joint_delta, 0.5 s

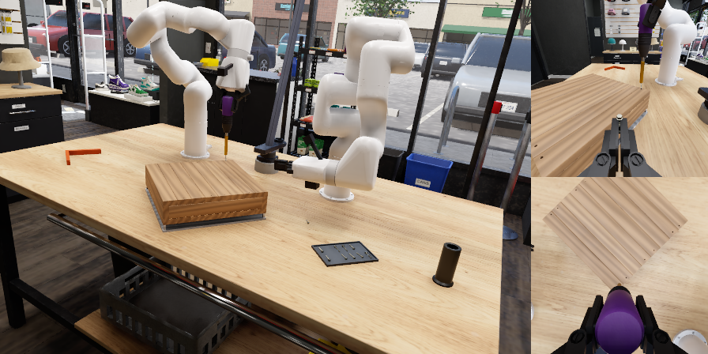R joints 116 -45 -35 139 -46 79 -93, 249 -31 293, 35 8 -93, 19 -98 -1, 36. L joints -37 6 4 159 62 92 13, 303 224 150, 8 -99 -8, -100 -8 0, 2. Camera 1324 738 522, -82 -46 -34, -51 85 9

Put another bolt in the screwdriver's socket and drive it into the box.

R499501503506499498505465 L500500500500500500500498
